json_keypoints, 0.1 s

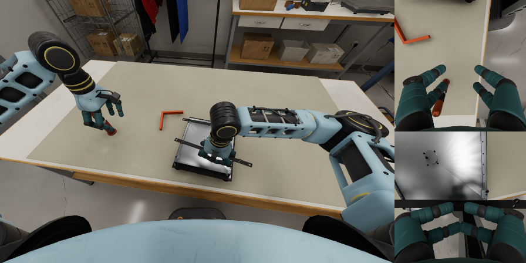R 323 -66 145, 0 -1 -100, -38 -93 1, 12, tips 19 -15 108, 19 12 108, -19 5 107, -19 -5 107. L 422 304 250, 0 1 -100, -98 18 0, 50, tips 19 33 131, 19 -33 131, -19 -33 131, -19 33 131. Base. Head 0 55. Camera 125 1 606, 57 0 -82, 0 -100 0
{"right": {"points": [323.6, -64.4, 265.1, 329.3, -51.1, 145.0, 317.3, -80.2, 145.3], "thumb": [18.6, -15.5, 108.2], "index": [18.6, 12.2, 107.9], "middle": [-18.6, 4.9, 107.0], "ring": [-18.6, -5.3, 106.8]}, "left": {"points": [421.7, 303.1, 370.4, 387.4, 309.9, 250.4, 456.1, 297.6, 250.4], "thumb": [18.5, 33.0, 131.2], "index": [18.6, -33.0, 131.4], "middle": [-18.6, -33.3, 131.2], "ring": [-18.6, 33.3, 130.8]}, "base": [0.0, 0.0, 0.000], "head": [-0.001, 0.961]}

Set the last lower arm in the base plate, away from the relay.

{"right": {"points": [313.3, -46.0, 254.2, 315.6, -37.3, 134.1, 310.7, -56.7, 134.3], "thumb": [18.6, -6.7, 102.3], "index": [18.6, -0.6, 98.0], "middle": [-18.6, -5.2, 98.0], "ring": [-18.6, 5.0, 98.1]}, "left": {"points": [421.8, 303.3, 370.4, 387.2, 310.2, 250.4, 456.3, 297.9, 250.3], "thumb": [18.3, 33.4, 131.0], "index": [18.6, -33.2, 131.4], "middle": [-18.6, -33.5, 131.4], "ring": [-18.6, 33.1, 131.2]}, "base": [0.0, 0.1, 0.000]}
